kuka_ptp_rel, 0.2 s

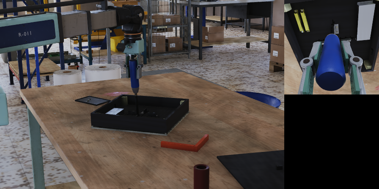R joints -23 92 104 104 0 -91 -20, 669 258 211, 1 2 -100, -67 74 0, 31. Torso joints 685. Base. Camera 16 -1396 583, 37 90 -25, 92 -39 -2

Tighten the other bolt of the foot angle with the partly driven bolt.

GRIP(21.5)
